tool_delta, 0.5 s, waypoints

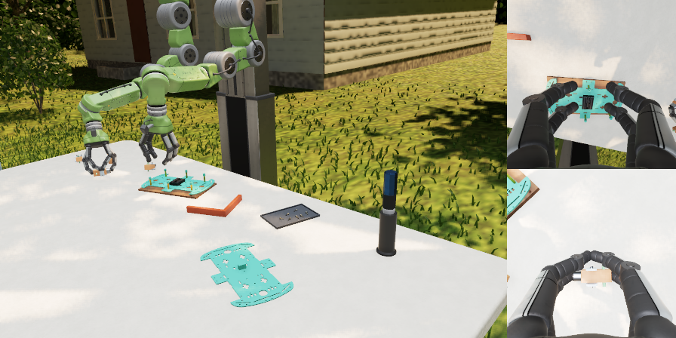R -608 503 1519, 17 88 -44, -94 1 -34, 0, tips 18 -6 145, 18 5 145, -18 36 146, -18 -37 146. L -330 410 1319, -9 99 7, -94 -11 33, 41, tips 18 29 147, 18 -29 146, -18 -29 146, -18 29 146. Base. Camera 550, -2 33 94, 100 5 0

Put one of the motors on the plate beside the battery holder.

R533479487503513441500t500513494i500481489m500476494r500524495 L480520500437479531501t500500500i500500500m500500500r500500500 B500500500
